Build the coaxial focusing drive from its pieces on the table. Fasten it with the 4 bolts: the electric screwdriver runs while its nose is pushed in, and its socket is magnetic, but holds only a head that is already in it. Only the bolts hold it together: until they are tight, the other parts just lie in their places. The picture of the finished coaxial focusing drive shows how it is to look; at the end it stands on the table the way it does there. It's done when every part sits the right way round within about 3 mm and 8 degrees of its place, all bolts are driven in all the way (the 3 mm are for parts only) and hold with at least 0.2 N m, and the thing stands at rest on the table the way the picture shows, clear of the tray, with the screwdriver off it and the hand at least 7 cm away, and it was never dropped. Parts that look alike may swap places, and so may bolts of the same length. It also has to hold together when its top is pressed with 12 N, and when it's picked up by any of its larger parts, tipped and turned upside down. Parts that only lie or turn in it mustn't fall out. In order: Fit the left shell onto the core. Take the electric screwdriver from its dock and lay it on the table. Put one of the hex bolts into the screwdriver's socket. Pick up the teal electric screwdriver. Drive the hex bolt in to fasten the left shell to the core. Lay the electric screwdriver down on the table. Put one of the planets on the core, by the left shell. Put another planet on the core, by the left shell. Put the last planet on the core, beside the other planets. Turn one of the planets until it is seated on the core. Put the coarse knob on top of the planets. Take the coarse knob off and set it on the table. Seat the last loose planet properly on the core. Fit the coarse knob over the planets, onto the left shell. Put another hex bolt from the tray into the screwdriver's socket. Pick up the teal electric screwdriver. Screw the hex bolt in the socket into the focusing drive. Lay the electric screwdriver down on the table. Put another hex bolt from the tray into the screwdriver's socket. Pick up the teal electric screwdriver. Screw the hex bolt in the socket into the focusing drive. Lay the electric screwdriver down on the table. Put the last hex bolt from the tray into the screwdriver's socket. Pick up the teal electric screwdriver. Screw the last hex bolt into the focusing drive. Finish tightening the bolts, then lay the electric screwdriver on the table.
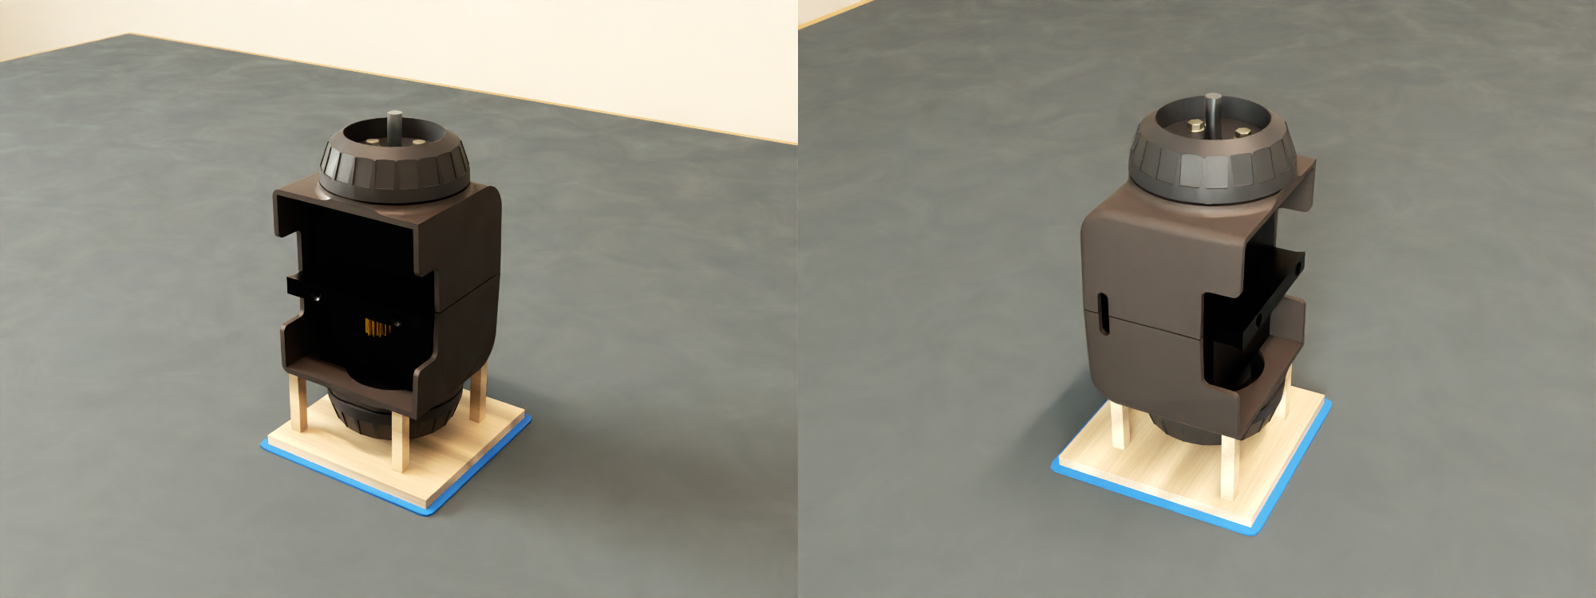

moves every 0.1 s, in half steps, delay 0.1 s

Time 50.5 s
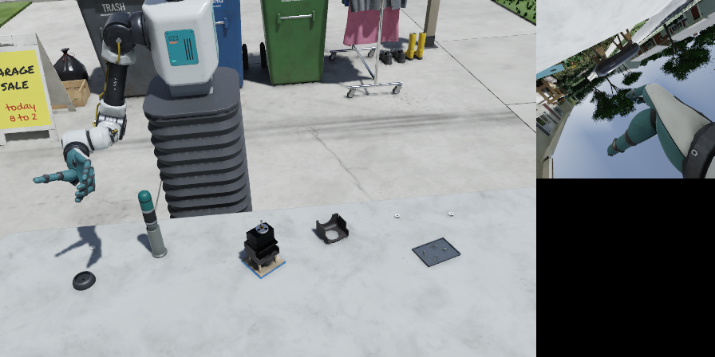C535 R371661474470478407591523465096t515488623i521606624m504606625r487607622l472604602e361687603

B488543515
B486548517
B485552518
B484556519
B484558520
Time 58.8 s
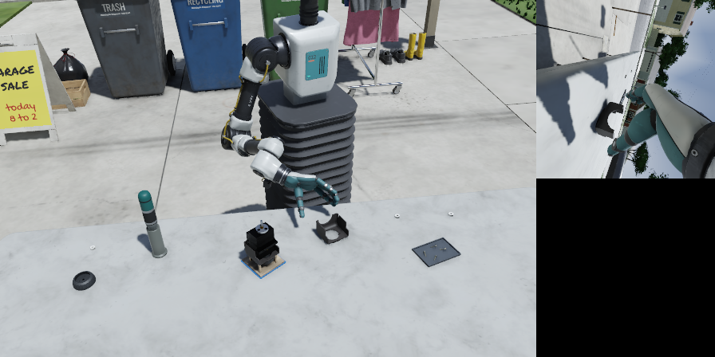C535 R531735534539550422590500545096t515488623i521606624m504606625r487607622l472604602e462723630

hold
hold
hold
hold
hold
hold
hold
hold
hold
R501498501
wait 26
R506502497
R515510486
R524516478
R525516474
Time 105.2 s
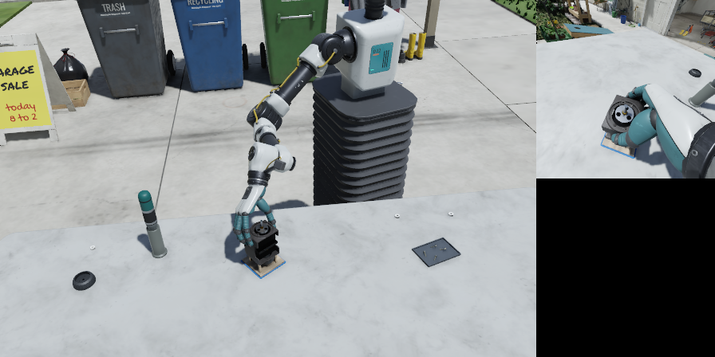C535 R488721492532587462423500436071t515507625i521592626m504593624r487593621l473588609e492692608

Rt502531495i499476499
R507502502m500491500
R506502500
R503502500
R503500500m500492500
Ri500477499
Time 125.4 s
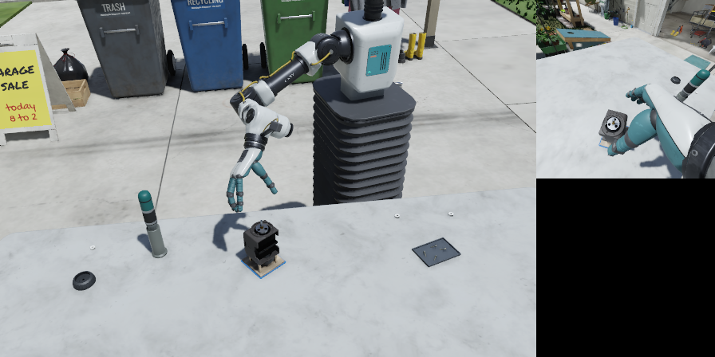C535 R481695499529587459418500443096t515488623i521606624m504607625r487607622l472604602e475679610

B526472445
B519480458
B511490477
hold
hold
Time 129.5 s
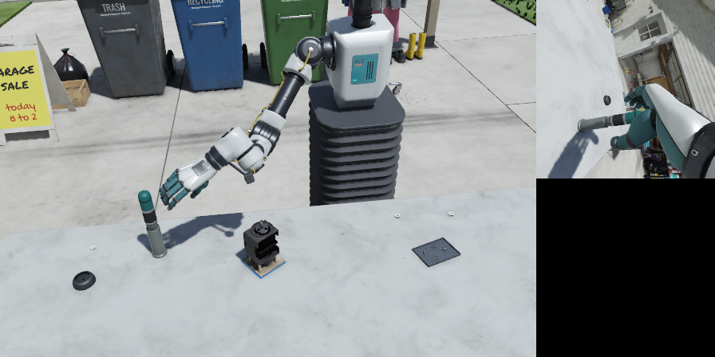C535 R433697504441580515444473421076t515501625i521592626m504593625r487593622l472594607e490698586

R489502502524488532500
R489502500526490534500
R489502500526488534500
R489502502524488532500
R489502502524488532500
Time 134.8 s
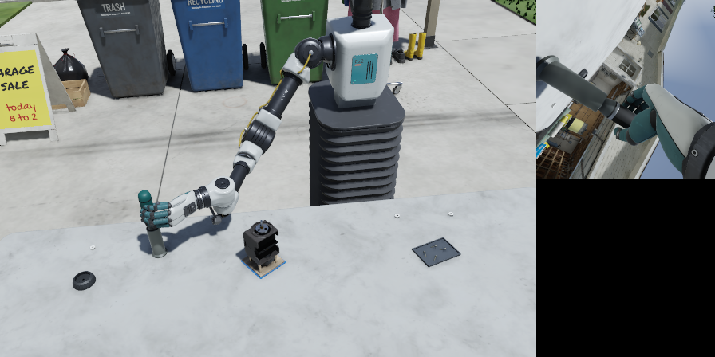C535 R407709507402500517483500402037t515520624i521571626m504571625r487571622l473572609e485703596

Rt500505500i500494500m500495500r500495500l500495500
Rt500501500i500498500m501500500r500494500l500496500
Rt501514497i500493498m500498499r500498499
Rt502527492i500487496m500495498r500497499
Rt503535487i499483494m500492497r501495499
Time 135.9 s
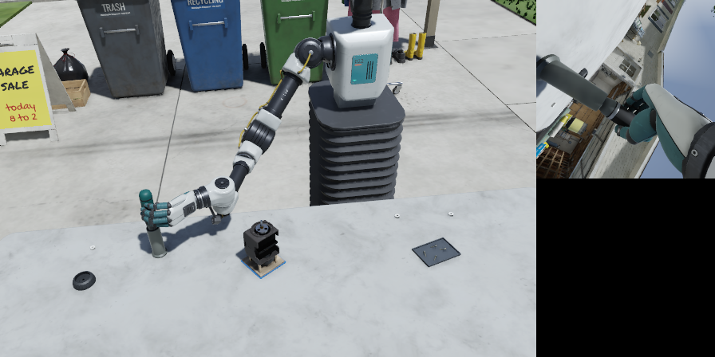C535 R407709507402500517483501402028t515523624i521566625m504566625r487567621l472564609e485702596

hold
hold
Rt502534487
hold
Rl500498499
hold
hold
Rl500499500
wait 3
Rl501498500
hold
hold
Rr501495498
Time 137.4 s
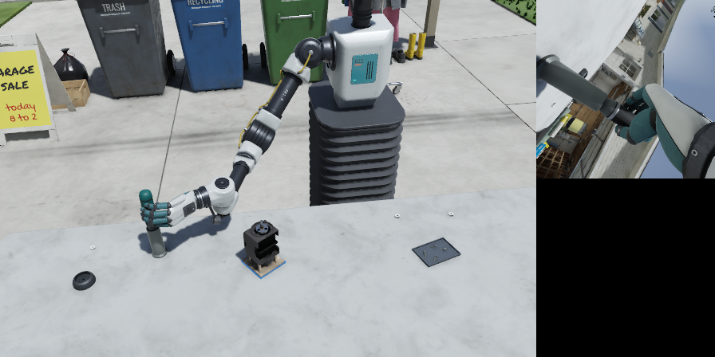C535 R407709507402500517483501402028t515523624i521566625m504566625r487567621l472564610e485702596

hold
hold
hold
Rr500496499l500498500
hold
hold
Rl500497499
hold
hold
hold
Rl501498500
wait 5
Rt501534488
hold
Rm500493498
hold
hold
Ri500482494
hold
hold
hold
R503492503
R503484503
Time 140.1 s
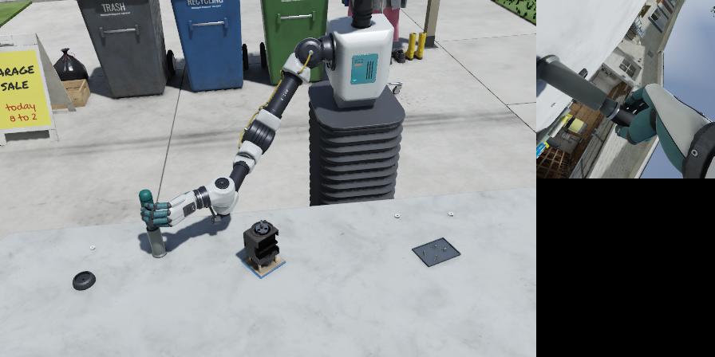C535 R407709507402500517483500402028t515523624i521566625m504566625r487567621l472564609e485702596

R501472501
R501460501
R501450501
R503438503
R503426503
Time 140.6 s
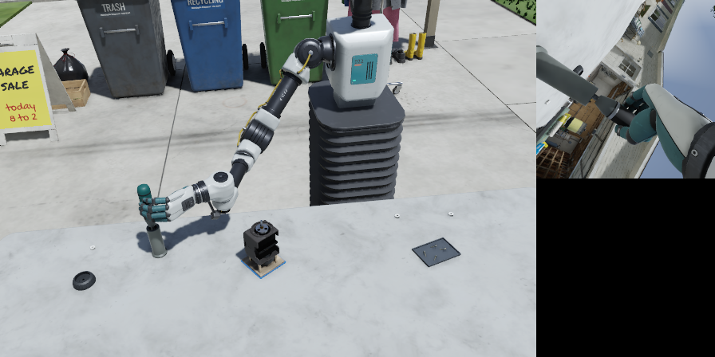C535 R407703506402500517483501402028t516523624i521566625m504566625r487567621l473564609e484702597

R501418504
R501414504
R503414503
R503412503r501495499
R503412503l500497499
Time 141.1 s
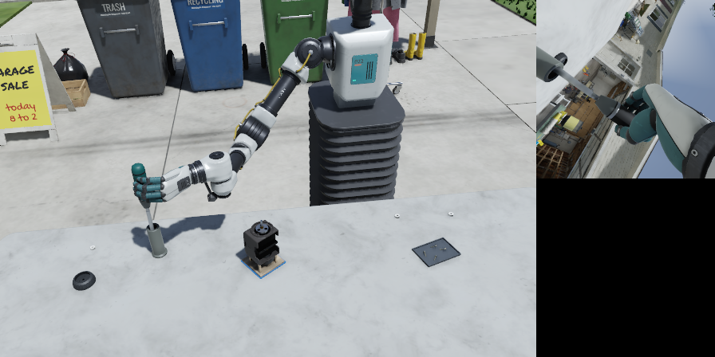C535 R407685507401500517483500401028t516524624i521566625m504566625r487567621l473564609e481698596

R503416503
R503430503
R501450504l500499500
R503470503t499534488
hold
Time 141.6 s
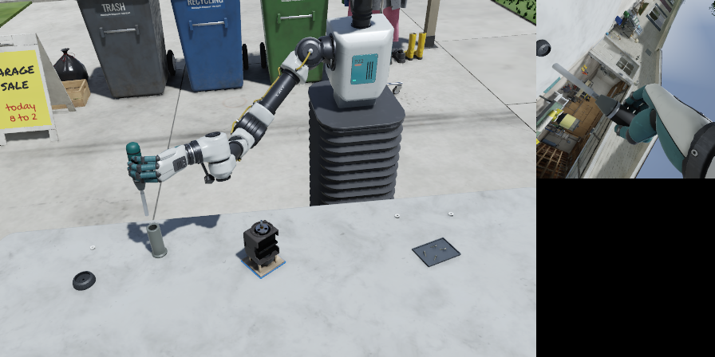C535 R406670507402500517483500402028t516524624i521566625m504566625r488566622l472563609e479694593

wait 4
Rt498534488
B500501500
Rl501498500 B502506502
B505515505
B508526508
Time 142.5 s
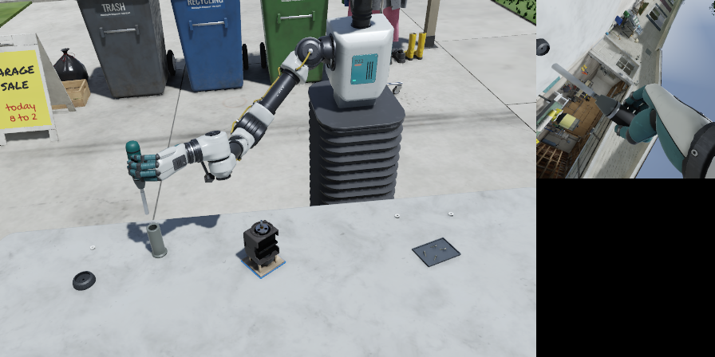C535 R407670506401500517483500401028t516524624i521566625m504566625r488566622l472563609e479694593

B511537511
B513546513
B516554516
B517560518
R498496504 B519565520
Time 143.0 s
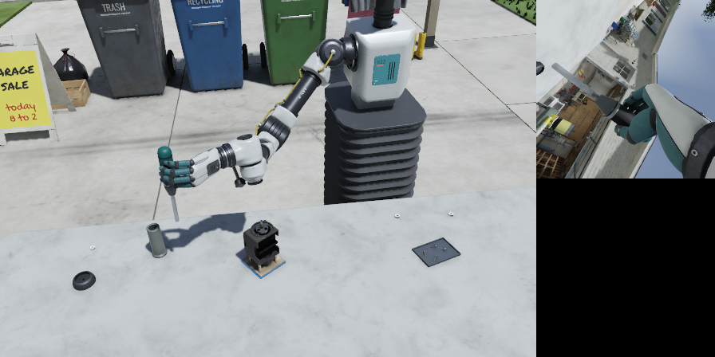C535 R434669496401500513487500401028t516524624i521566625m504566625r488566622l473563609e502694585

B519568520
Rt498533488 B520568521
B520569521
B519566520
Rt497533488 B517561518
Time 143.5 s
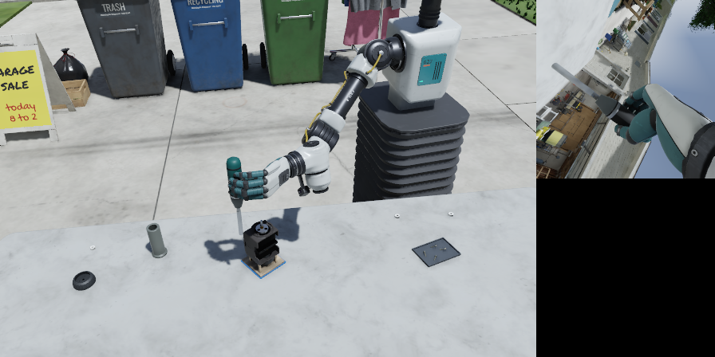C535 R480669479400500506494500400028t516524624i521566625m504566625r488566622l473563609e541694573

B516556517
B514548514
B512539512
Rr500495498 B508529509
B505519506
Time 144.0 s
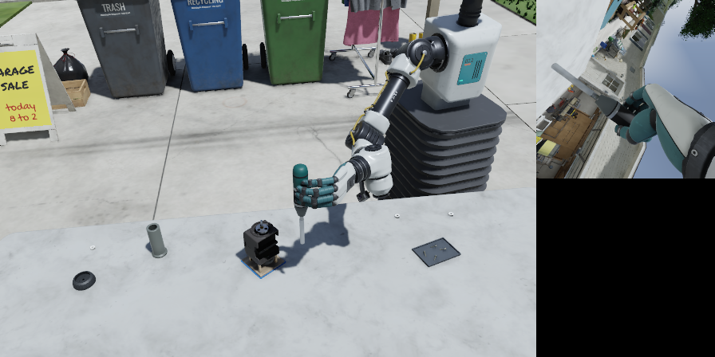C535 R517669469400499500500500400028t516524624i521566625m504566625r488566622l473563609e572694567

hold
hold
Rr501496499
hold
hold
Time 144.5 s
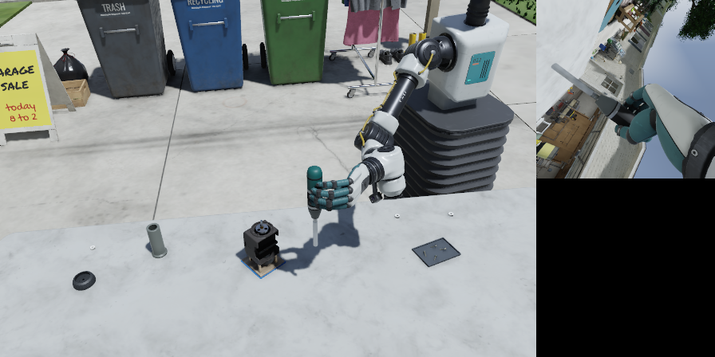C535 R522670468400500499501500400028t516524624i521566625m504566625r487566621l473563609e578693566

hold
hold
hold
Rm501493498
hold
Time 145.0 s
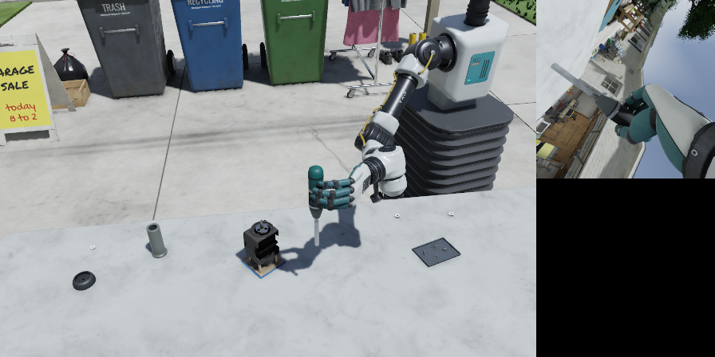C535 R523669468400500499501500400028t516524624i521566625m504566625r488566622l473563609e578694566

hold
hold
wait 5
R506498503500500497500
R514504503502498493500
R525514504502496485500
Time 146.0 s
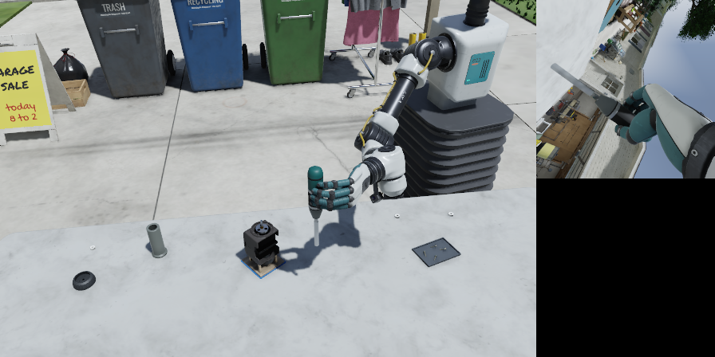C535 R523670468400501499501500400028t516524624i521566625m505566625r488566622l473563609e578694566

R535526503504496475500
R544536503506496468500
R551542502507494463500
R554544502506494462500
R554544502507494461500
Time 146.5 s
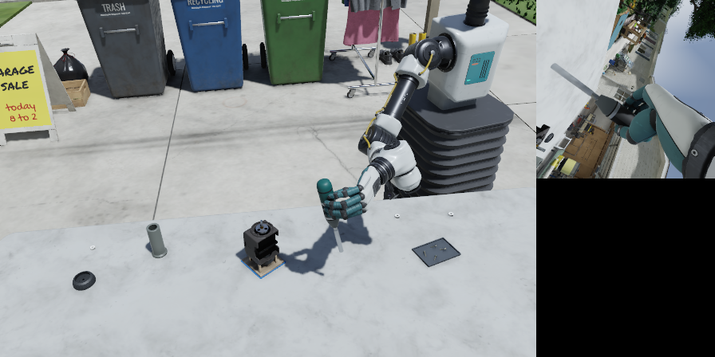C535 R533680467403524496505504400028t516524624i521566625m505566625r488566622l473563609e581696565

R552544501507494461500
R552544501507492461500
R551546502506492459500
R551544502506494459500
R549544503507494461500
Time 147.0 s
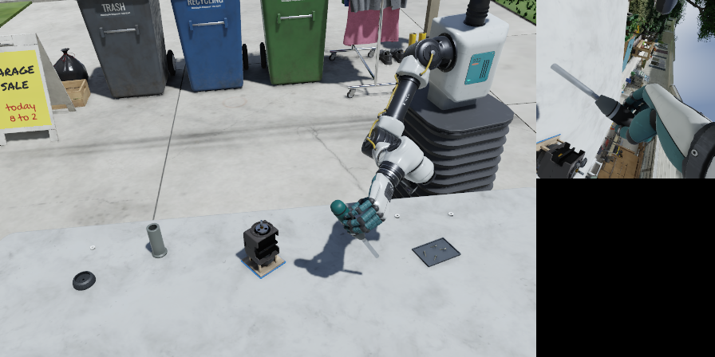C535 R545693467416554493513507401028t516524624i521566625m505566625r488566622l473563609e584698565

R551546502507494461500
R550546501507494461500
R551546499507494461500
R548546499507494461500
R548546499506492459500
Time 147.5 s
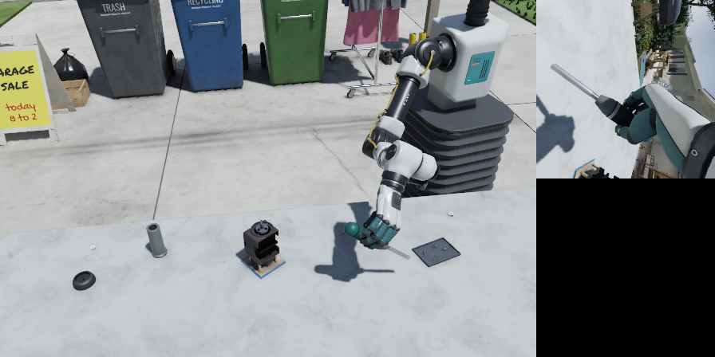C535 R558706466438578493520507402028t515524624i521566625m505566625r488566622l473563609e585698565

R547546501506492459500
R548546502506494462500l501497499
R548548502506494462500
R550550501507494461500
R548548499507494461500
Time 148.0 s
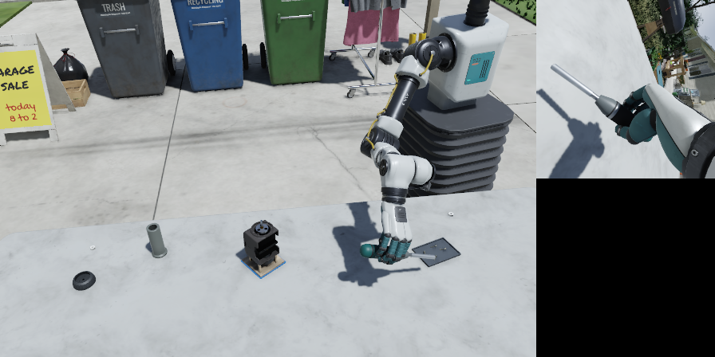C535 R570720466467594495528505404028t515524624i521566625m505566625r488566622l473563609e583698566

R548548499506494459500
R543546499504494463500
R534546501504494472500
R525544501502496479500
R518542502502498487500
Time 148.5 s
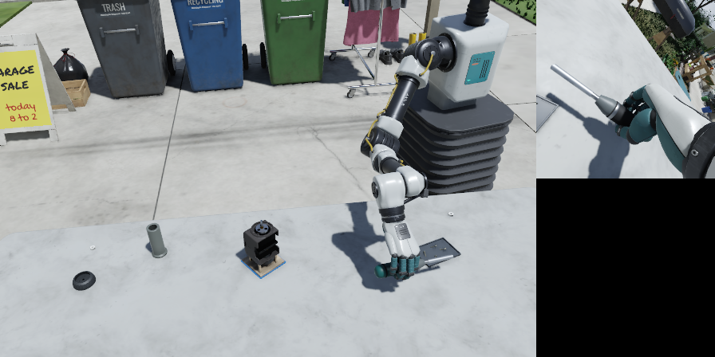C535 R581733465495600499533501406028t515524624i521566625m505566625r488567622l473563609e583699566

R510538502500500492500
R506532503
R503522503t499533488
hold
hold
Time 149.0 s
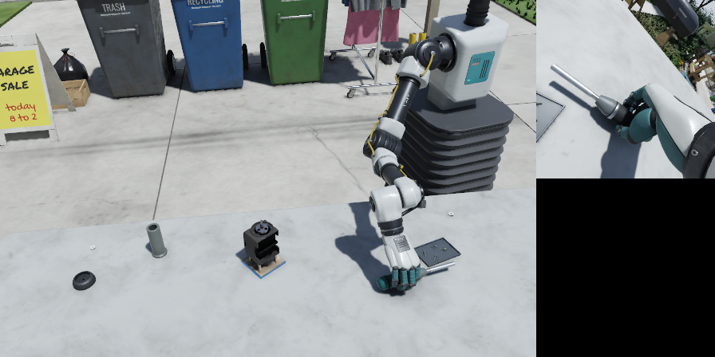C535 R583743465500600500534500406028t515524624i521566625m505566625r488567622l473563609e586700567

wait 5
R500494503m500492497
R500498503
R500500503
R503502503t500533488
R503502503
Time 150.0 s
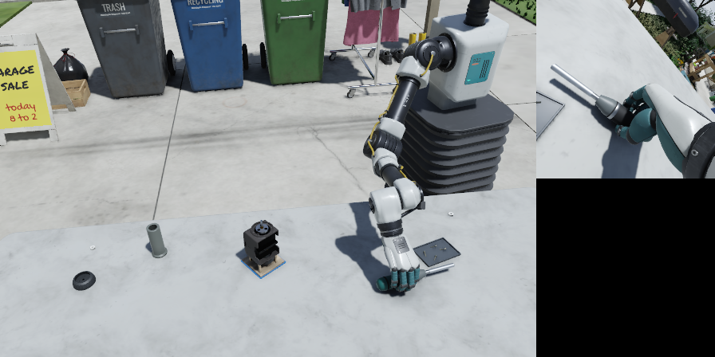C535 R582744465500600500534500406027t515524624i521566625m505566625r488566622l473563609e586701567

R503502503
R501500501
R501500501
R501500501
R501502504
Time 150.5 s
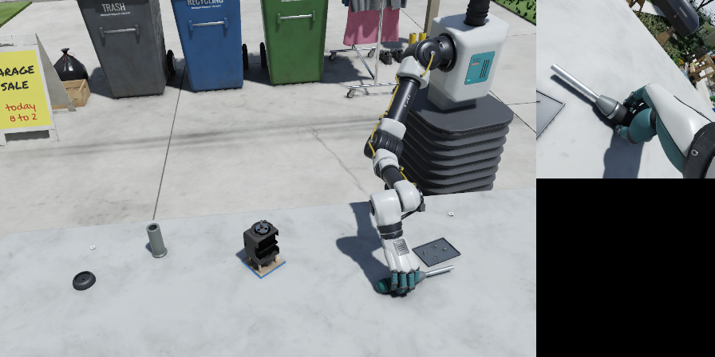C535 R583745465500600499534500406027t515524624i521566625m505566625r488566622l473563609e586701567

R501494501
hold
hold
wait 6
R501496504t500521494i499489497m500495498r500497499l500499500
Rt500504500i500498500m500499500r500499500l500499500
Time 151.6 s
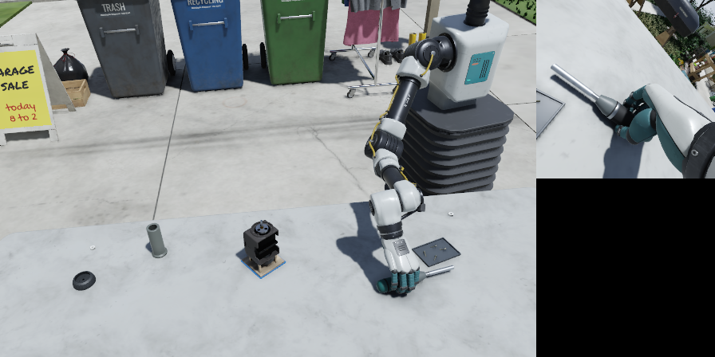C535 R583745465500600500534500406027t515524624i521566625m505566625r488566622l473563609e587701566

Rt500498500i500502500m500502500r500502500l500502500
Rt500497500i500504500m500504500r500504500l500503500
Rt500494499i500507499m500508499r500508500l500508500
Rt500489499i500514499m500513499r500512500l500516500
Rt500492500i500510500m500510500r500510500l501513500
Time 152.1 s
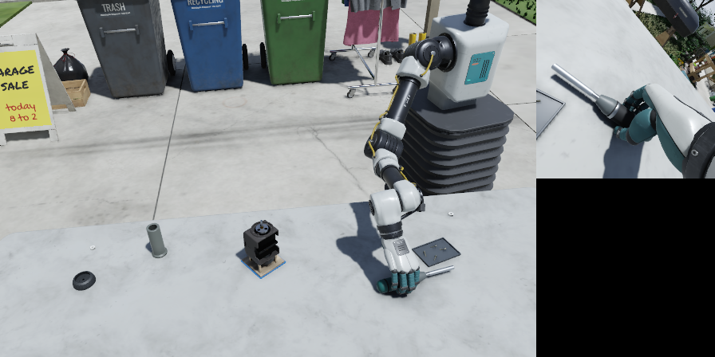C535 R583745465500600500534500406036t515520624i521571625m505571625r488571622l473567609e586701567

Rt500497500l500509500
Rl500504500
Ri500499500
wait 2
R501490501
R501480501
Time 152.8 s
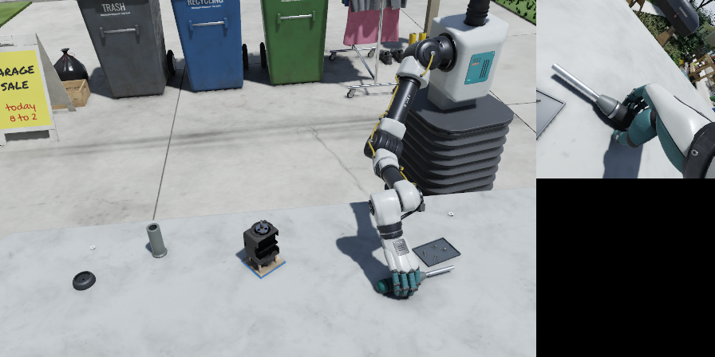C535 R583745465500600500534500406053t515513624i521580625m504581625r488581622l473582609e586701567

R501464501
R500450503
R500444503
R500452503
R503468503
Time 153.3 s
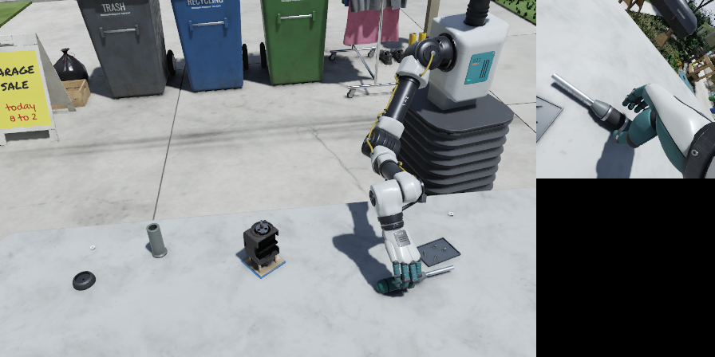C535 R582737465500600499534500406053t515513624i521580625m504581625r488581622l473582609e584699566

hold
hold
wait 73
Rt500497501i499504501m500494498r500498499
Rt499489501i497513501m500479488r500483493l501492500
Rt500481500i496517500m501467469r501464474l504471491
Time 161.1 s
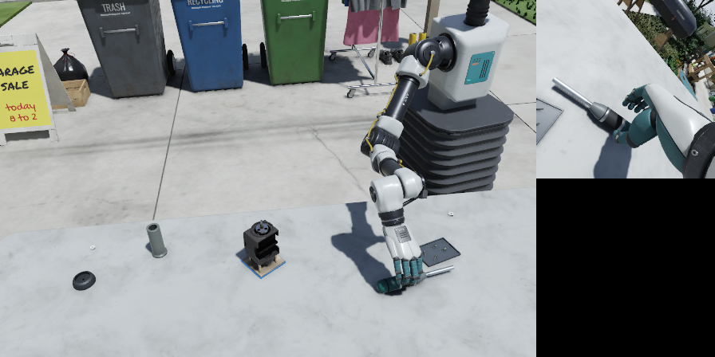C535 R583734465500600500534500406053t515512624i521581626m504579625r488580622l473582609e583698566

Rt500480498i495516498m501473460r502464456l506458470
Rt501485498i497513497m502486468r501479456l505467457
Rm501495484r501494476l501487464
Rm500498493r500500490l500500480
Rm500500495r500501496l500501493
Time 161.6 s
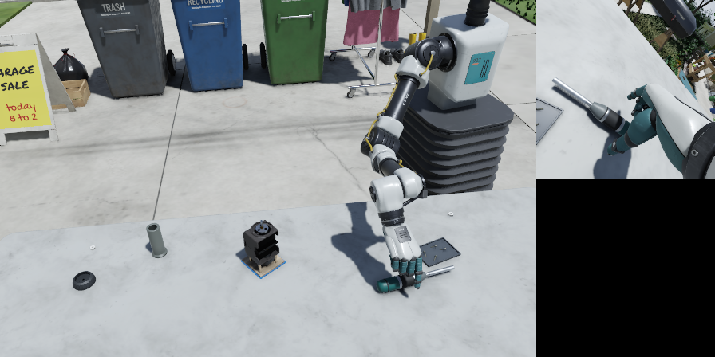C535 R583734465500600500534500406072t515488623i516605624m506544580r490539571l479537568e583698566

Rr500501496l500501497
Rl501500498
hold
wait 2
Rt499504501i499494502
R504494504500504500500t499512501i499482497
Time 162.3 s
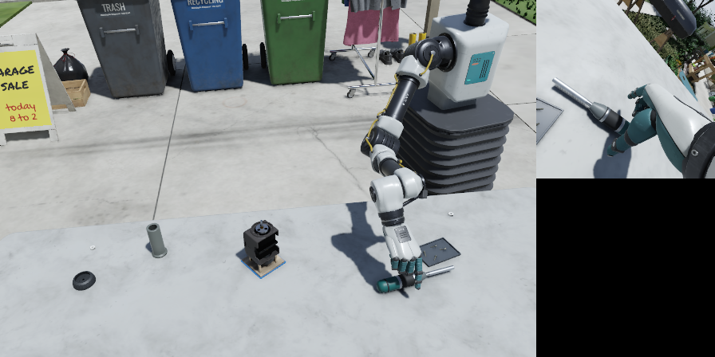C535 R583734465500600500534500406072t516487623i516605624m506544575r490540566l479539559e583698566

R508494509500510500500i500483497
R515496519500520500500t500512499i500488492
R520498525500530500500t500510494i501488485
R524500529500536500500t500513487i501489487
R526498531500540500500t501511484i502490492
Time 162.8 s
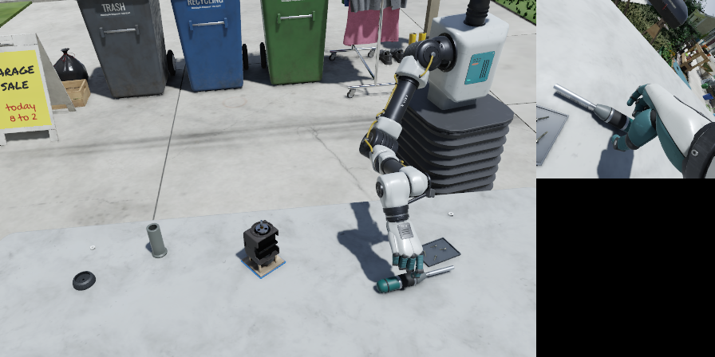C535 R585734468500600500519500402040t515506621i515579612m506544575r490540566l479539559e583701570

R527500532501542501500t501512488i501491498
R526498531501544501500t501512494i501488500
R527500532500544500500t501510498i501489500
R526498531500542500500t501510500i500495500
R527498532500542500500i500496500
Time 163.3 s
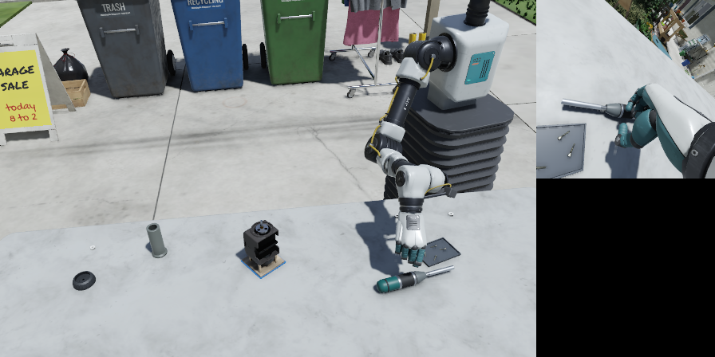C535 R591735475500600500484500401014t517525606i518563608m506544575r490540566l479539559e589709576

R527496529500542500500t500506500i500498500
R527498532500542500500t500498499i501496499m500500499
R526500531501542501500t501504496i502490495m500500497r500500498l500501498
R527500532501542501500t502511494i503486492m500500497r500500497l501500497
R527498532501542501500i502489494m500500497l501500497
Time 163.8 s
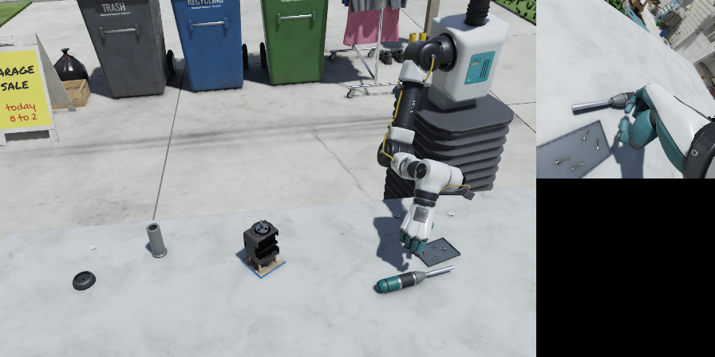C535 R597735483500600500451500413003t518532605i519555605m506544573r490540565l479539558e600716579

R527498532500542500500t499496503i498508504m500500502r500500502l500500502
R526498531500542500500t499496504r500500502l500500502
R527500529500542500500r500500502
R527500529501542501500m500500501l500500501
R527500529501542501500
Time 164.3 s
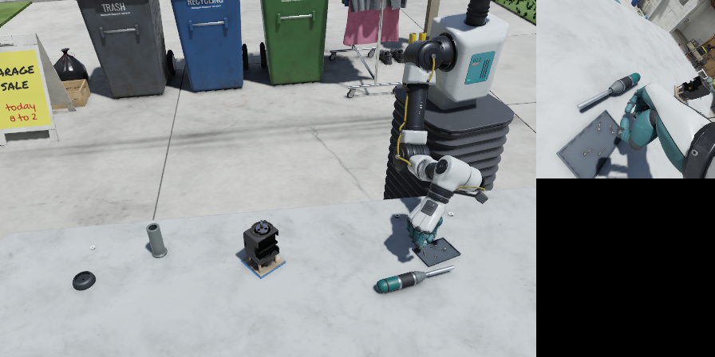C535 R603735490500600499424500435003t517534606i518560607m506544574r490540565l479539559e614719580

R524500529501542499500
R522500526501536499500
R516502523500528500500
R512508516501518501500
R507516510500510500500
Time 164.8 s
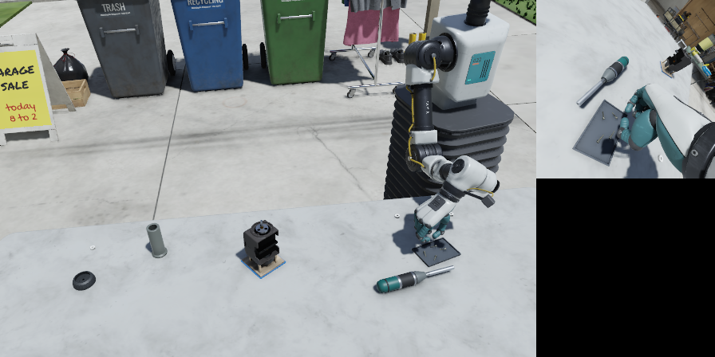C535 R608736495500600500408500460003t517534606i518560607m506544574r490540566l478539560e625720579

R504514504500504500500
hold
hold
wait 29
R501498501500502500500
R503500497500506500500
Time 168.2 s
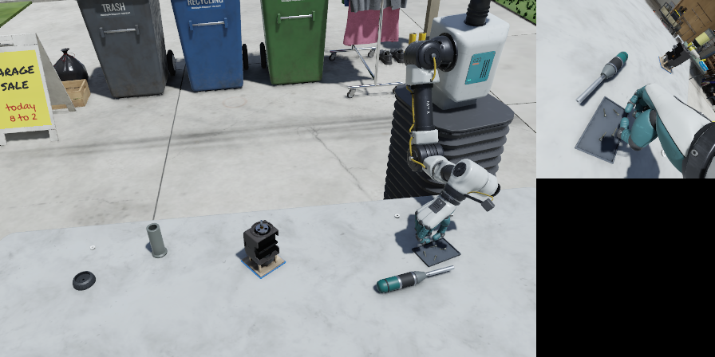C535 R609739496500600500407500463003t517534606i518560607m506544574r490540566l478539560e626720580

R505506493500512500500
R509514486500520500500
R509522481500528500500
R511522476499534501500
R509524478499534501500
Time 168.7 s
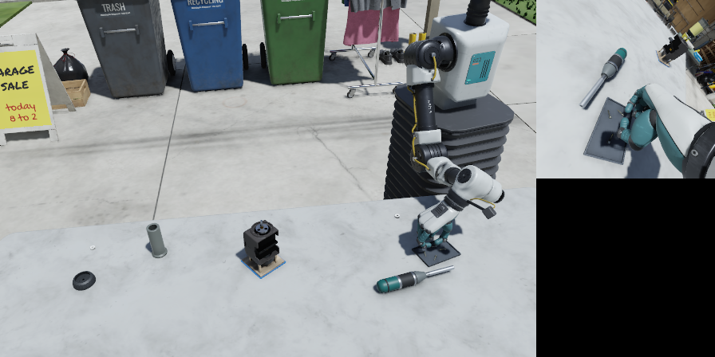C535 R610742493500600500403500474003t517534606i518560607m506544574r490540566l478539560e628718576

R509520483500528500500
R506518489500520500500
R503516494
R501516499500504500500
R501508501
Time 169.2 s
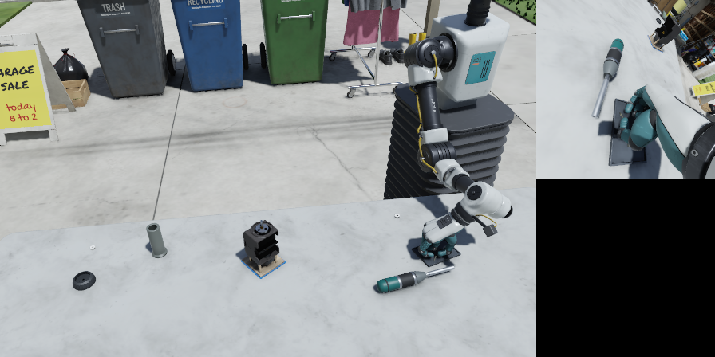C535 R611748489500600500400500495003t517534606i518560607m506544574r490540566l478539560e632714570

hold
R501496501
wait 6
R501500501
R501502501
R501504501
R503504503
